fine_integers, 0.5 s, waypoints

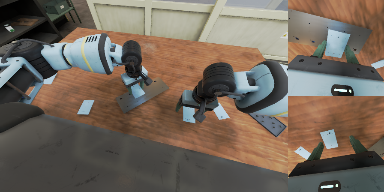R 412 -141 835, 0 0 -100, -2 100 0, 84. L 484 123 822, 0 -1 -100, -70 71 0, 59. Base. Camera 199 15 1242, 51 12 -85, 22 -97 0
41157,-14137,83492,254,-31396,75,8400,48433,12285,82173,11920,-29057,88,5880,0,0,0

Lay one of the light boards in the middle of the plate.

41142,-14088,83502,257,-31398,90,8400,48426,12334,82174,11921,-29055,100,5596,727,-2710,0
